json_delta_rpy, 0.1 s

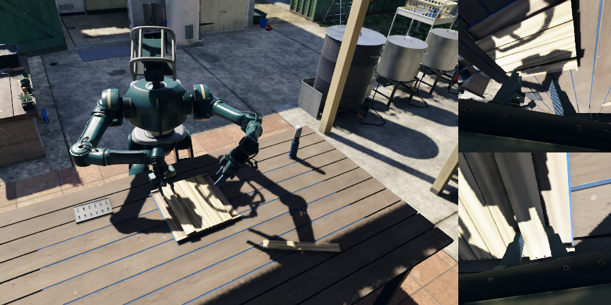R 409 1 34, -4 15 -99, 28 -95 -15, 39. L 542 203 198, -17 -47 -87, 94 -34 0, 54. Base. Camera 1509 -37 1104, -76 22 -61, 23 97 6

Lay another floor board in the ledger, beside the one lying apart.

{"right": {"position": {"x": -0.2, "y": 0.2, "z": -2.2}, "grip": 0.27}}
